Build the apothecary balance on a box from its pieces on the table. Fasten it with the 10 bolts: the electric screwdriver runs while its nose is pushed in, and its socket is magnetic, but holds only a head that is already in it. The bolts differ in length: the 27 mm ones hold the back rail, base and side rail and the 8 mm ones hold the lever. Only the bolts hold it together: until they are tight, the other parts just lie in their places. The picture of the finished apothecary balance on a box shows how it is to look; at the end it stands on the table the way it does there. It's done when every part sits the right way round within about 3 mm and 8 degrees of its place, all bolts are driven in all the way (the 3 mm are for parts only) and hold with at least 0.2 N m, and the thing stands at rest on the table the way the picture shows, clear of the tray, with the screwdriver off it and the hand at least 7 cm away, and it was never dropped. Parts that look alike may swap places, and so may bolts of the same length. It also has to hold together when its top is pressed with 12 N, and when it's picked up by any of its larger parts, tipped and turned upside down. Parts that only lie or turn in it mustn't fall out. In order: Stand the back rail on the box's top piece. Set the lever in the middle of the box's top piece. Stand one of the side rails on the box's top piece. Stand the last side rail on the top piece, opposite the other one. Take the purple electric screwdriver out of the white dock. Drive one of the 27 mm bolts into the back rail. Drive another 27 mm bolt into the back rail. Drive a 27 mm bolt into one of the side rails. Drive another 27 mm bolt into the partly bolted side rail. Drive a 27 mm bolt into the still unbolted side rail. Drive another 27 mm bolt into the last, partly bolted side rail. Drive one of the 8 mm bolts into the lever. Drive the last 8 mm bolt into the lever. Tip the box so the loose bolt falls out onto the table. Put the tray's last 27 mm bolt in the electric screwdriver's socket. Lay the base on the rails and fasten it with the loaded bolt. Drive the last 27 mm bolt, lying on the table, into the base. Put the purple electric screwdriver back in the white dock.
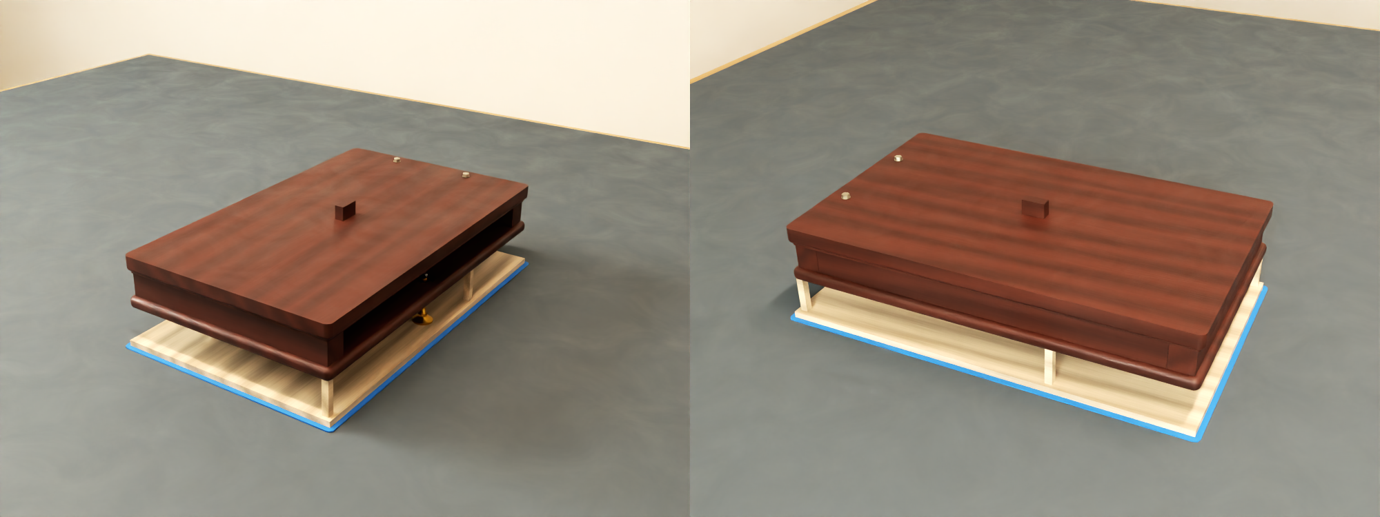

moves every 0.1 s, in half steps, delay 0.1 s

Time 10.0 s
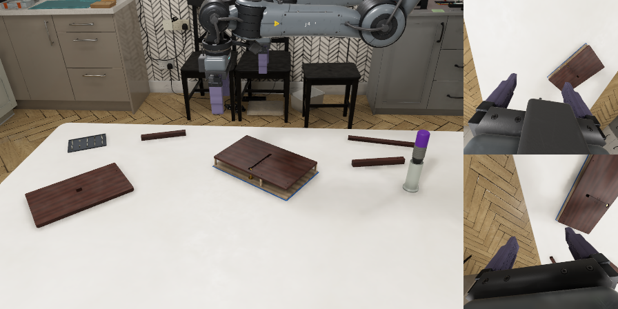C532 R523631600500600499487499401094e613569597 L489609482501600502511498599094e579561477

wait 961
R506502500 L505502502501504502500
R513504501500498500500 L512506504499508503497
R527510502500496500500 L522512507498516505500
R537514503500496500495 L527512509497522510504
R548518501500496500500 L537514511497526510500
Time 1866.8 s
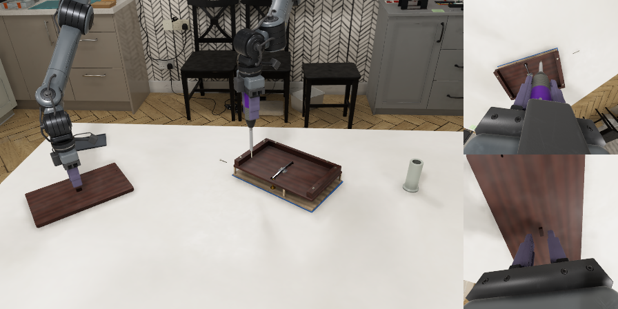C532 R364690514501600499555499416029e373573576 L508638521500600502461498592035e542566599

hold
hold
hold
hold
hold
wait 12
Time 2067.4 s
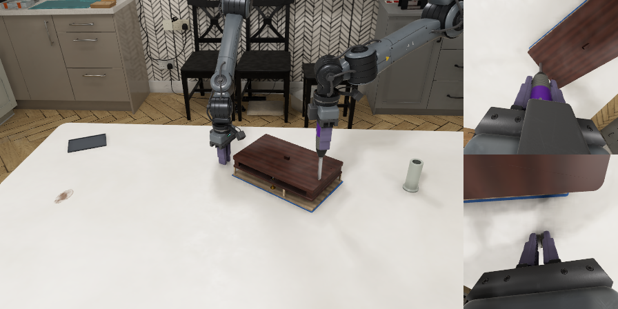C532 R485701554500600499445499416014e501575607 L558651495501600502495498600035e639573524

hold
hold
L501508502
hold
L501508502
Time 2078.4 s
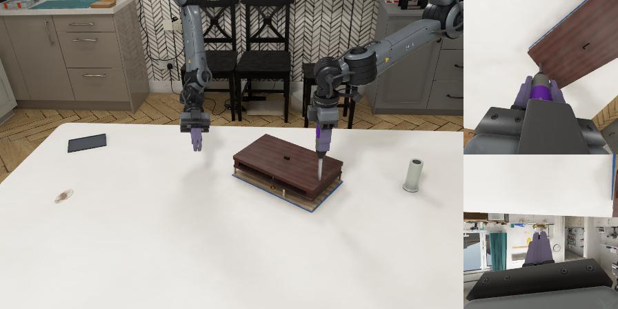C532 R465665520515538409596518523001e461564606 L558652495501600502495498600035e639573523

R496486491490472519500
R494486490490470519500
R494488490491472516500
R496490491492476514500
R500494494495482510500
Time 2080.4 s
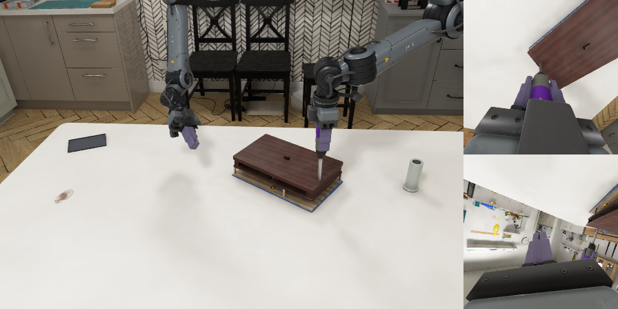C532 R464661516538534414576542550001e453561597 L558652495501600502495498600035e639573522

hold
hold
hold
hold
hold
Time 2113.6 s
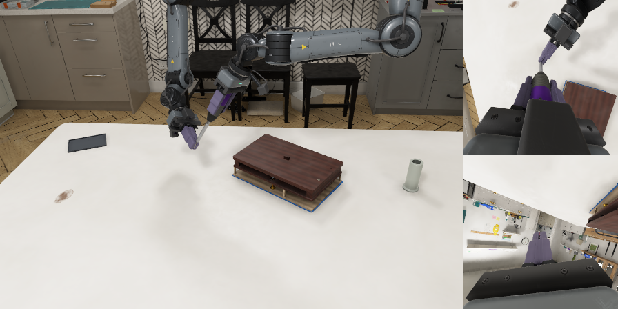C532 R464661516538534414576542550001e453561597 L482630515451587506554526580035e598575497

hold
hold
hold
hold
hold
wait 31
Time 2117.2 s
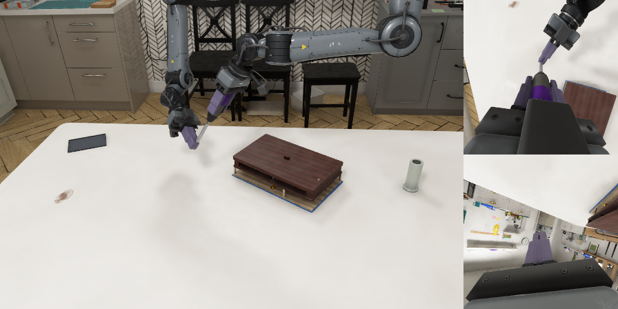C532 R464661516538534414576542550001e453561597 L482630515451587506554526580035e598575497

hold
hold
hold
hold
hold
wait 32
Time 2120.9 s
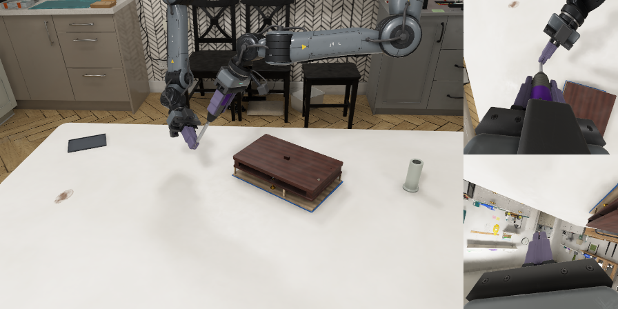C532 R464661516538534414576542550001e453561597 L482630515451587506554526580035e598575497

hold
hold
hold
hold
R500500500500500500514
R500500500500500500512
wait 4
L500498500500500500500
R499500503 L500498500
R498498505
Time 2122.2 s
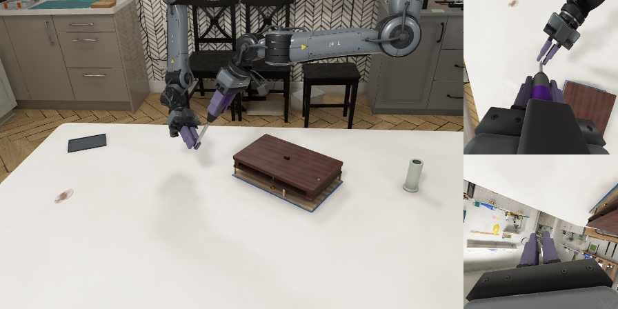C532 R464661516538534414576542550013e453561597 L482631515451587506554526580035e598575497

R494494513
R491492521499502498500 L504498500
R490490523500506496500 L515500501501500497500
R494490524503510492500e490488519 L530502501500500494500
R495494521506516489500 L549502498499500492500
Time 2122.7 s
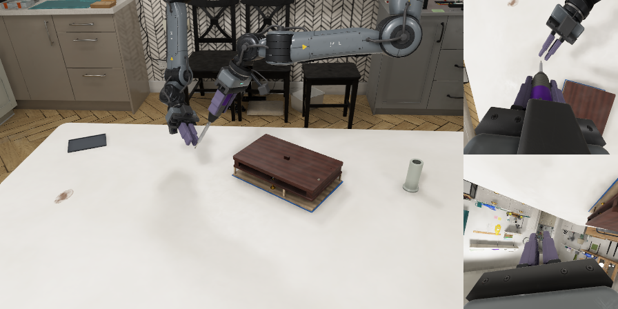C532 R462659520537534413577541549013e452559601 L484631515452587506555525580035e599576497

R499500515508522486500 L562504495498500490500
R507504512509526484500 L574506493499500487500
R504504511508528482500 L581504494499500486500
R502504512508530482500 L581504494499500486500
R505504509509530484500 L580506495499500486500
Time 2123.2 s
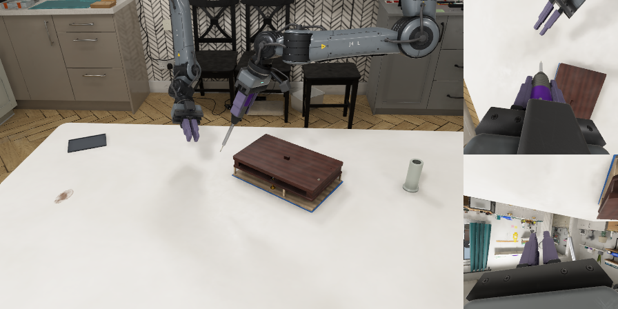C532 R462659524523536410591526533013e453558607 L502632514462592505557520580035e611577499

R505504509511528483500 L580510495499500486500
R504504509510528481500 L578510496499500487500
R504504509508530482500 L578508496499500487500
R507504508508528482500 L580506497499500486500
R506504510510528481500 L580504497499500486500
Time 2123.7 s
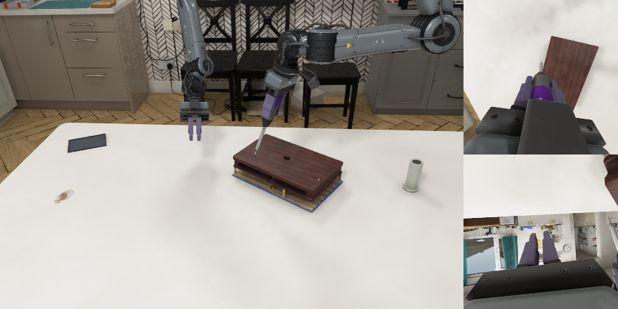C532 R463660527504542409599507508013e457558614 L524634512474596504559513579035e625576505

R502504512511530483500 L580504495499500486500
R507506512509528484500 L581504494499500486500
R509504512508528482500 L582504496499500486500
R508504510510530481500 L582504496499500486500
R506504510511528483500 L581504494499500486500
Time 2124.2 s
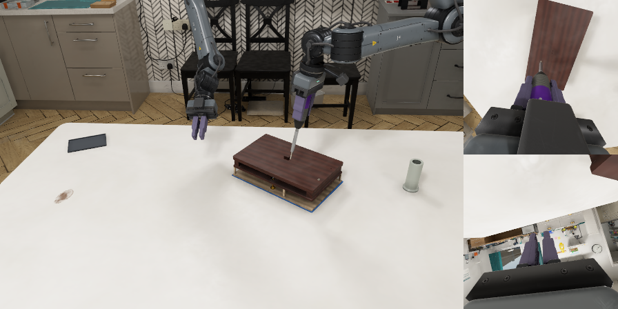C532 R465662530488551415598490480013e461558619 L547636511487599502561506579035e638574516

R509504512509528484500 L578506496499500486500
R507506512508528482500 L569506497499500487500
R510506513510528481500e508500505 L559512496500500489500
R509504512511530483500 L544518498499500492500
R507504512509530484500 L525520499
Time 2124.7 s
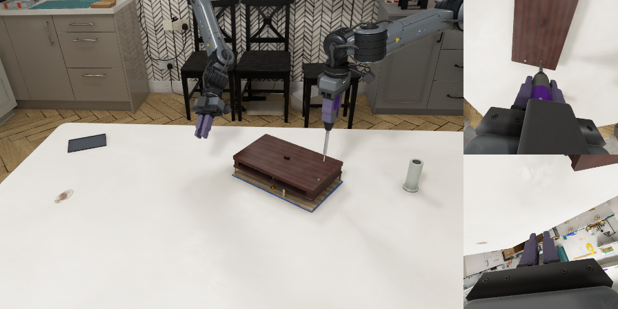C532 R467663534476561425585477453013e464558622 L567638510499600502561499579035e648569524

R509504512509528484500 L514520499499500498500
R507504512509524484500 L505518502
R504504511508522486500 L503512501
R505504507505516490500 L500504500
R504504505502510495500 L500502500
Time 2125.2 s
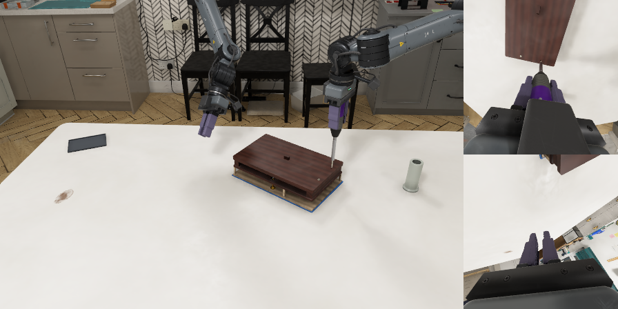C532 R469664538468571438566470431013e468559625 L571643509501600501561498579035e652566512

R501502504501504497500
hold
hold
hold
hold
hold
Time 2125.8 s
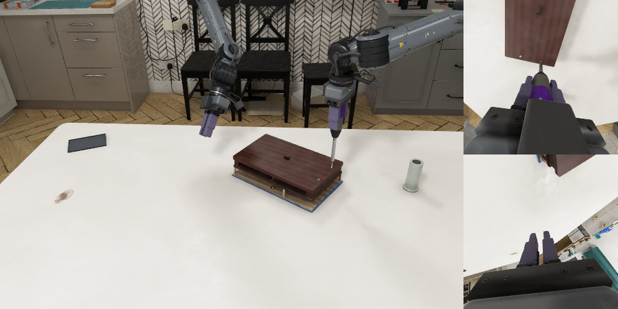C532 R470665538467573440562469428013e468559625 L571644509501600501561498579035e652566511

hold
hold
hold
hold
hold
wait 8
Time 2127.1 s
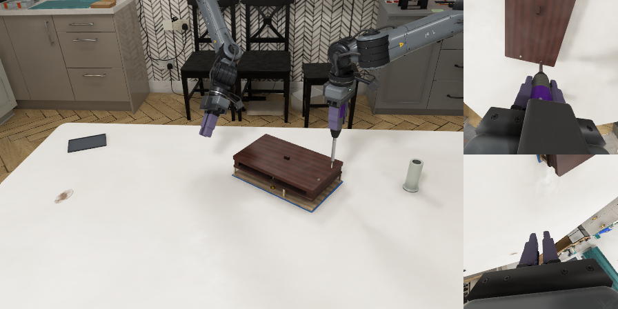C532 R470665538467573440562469428013e468559625 L571643509501600501561498579035e652566511

hold
hold
hold
hold
hold
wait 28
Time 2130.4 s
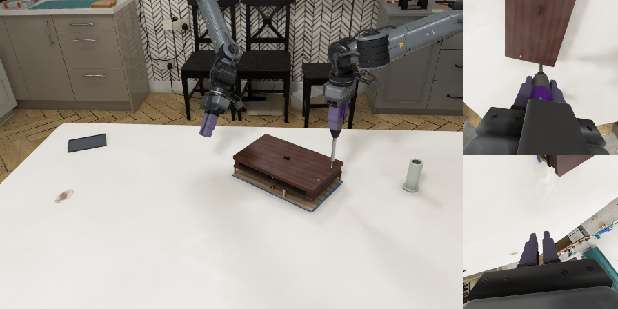C532 R470665538467573440562469428013e468559625 L571643509501600501561498579035e652566511

hold
hold
hold
hold
hold
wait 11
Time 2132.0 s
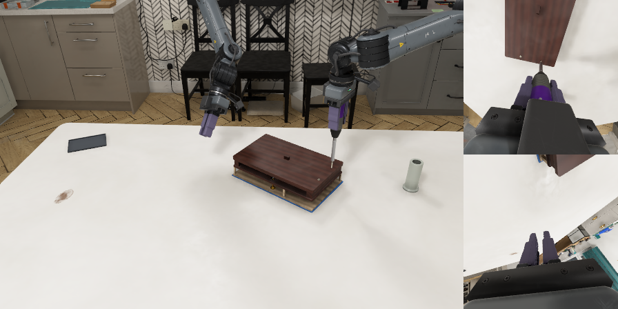C532 R470665538467573440562469428013e468559625 L571643509501600501561498579035e652566511

L497500499
L497502497
L497502499
L500504500
hold
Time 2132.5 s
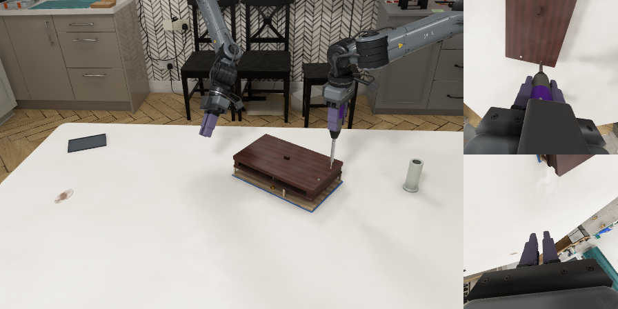C532 R470665538467573440562469428013e468559625 L570644509502600501561498579035e652567511

hold
L501498502
hold
hold
hold
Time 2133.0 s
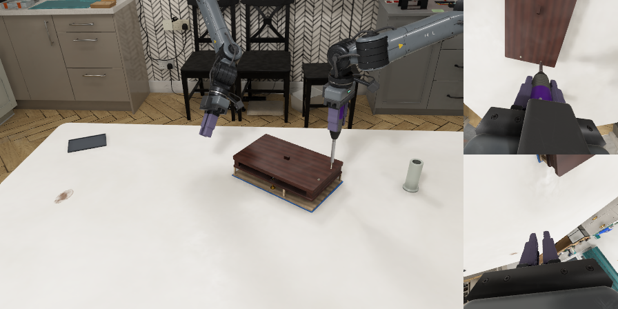C532 R470665538467573440562469428013e468559625 L570645509501600501561498579035e652566509

hold
hold
hold
hold
hold
hold
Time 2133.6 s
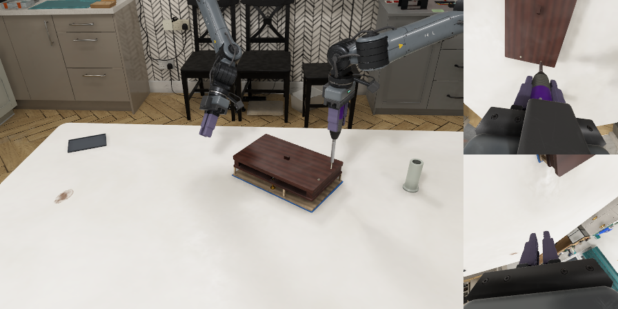C532 R470665538467573440562469428013e468559625 L570645509501600501561498579035e652566509

hold
hold
hold
hold
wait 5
L500500500
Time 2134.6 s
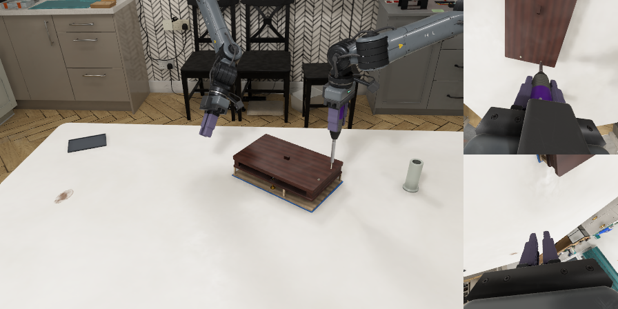C532 R470665538467573440562469428013e468559625 L570645509501600501561498579035e652566509

L500508500
L500514500
L502516499
L500516500
L500516500
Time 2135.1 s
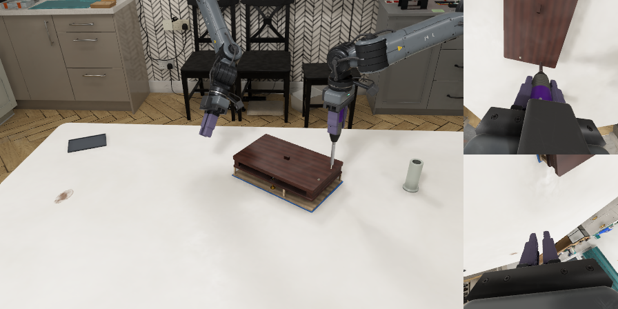C532 R470665538467573440562469428013e468559625 L570647509501600501561498579035e652566505

L500514500
L500512500
L500512500
hold
L501506502
